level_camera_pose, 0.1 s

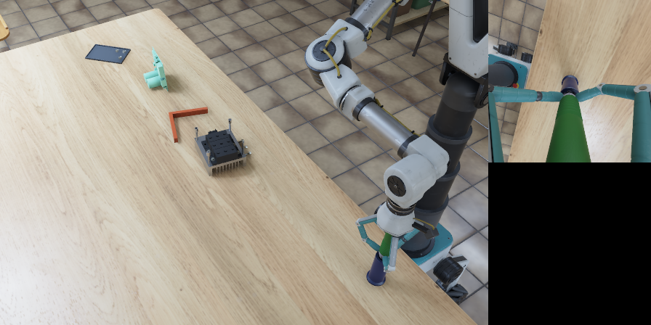R 352 1055 696, 3 100 -1, -93 3 -38, 23, tips 0 -18 165, 14 9 165, -16 10 165. Base. Camera 1141, 1 72 69, 100 -1 0
R588764424503600499407503462023t500500500i500500500m500500500 B500500500

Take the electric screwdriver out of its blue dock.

R588755424503600499407502462008t500518489i478490486m522488487
